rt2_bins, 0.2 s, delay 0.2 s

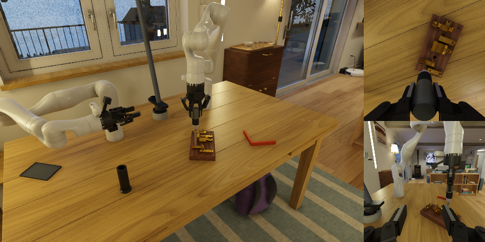R 333 -304 260, 0 100 0, 100 0 0, 60. L 457 -58 230, 1 -1 -100, 36 93 -1, 31. Camera 1185 -617 687, -73 49 -48, 57 82 -3

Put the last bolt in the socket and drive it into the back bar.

0 128 128 128 128 128 128 75 127 125 128 128 128 128 255
